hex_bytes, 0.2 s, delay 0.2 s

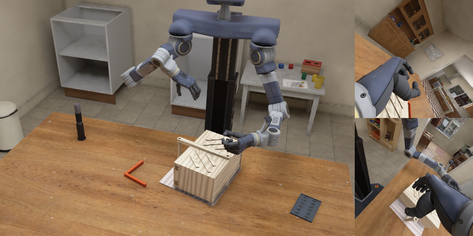R 66 871 1592, 7 99 15, 98 -4 -20, 63, tips 15 8 124, 21 86 125, 4 86 125, -13 87 122, -28 88 109. L 200 910 1297, -96 -9 28, 28 0 96, 12, tips 17 -28 107, 17 -66 107, 7 -43 74, -10 -40 66, -21 -39 60. Base. Camera 1230, 1 53 85, 100 -2 0

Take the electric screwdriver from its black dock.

78761674D74A864AA4572800800800800800800800800800800800800800800800800800800800800800E01800800800800800800800800800800800800800800800800800800
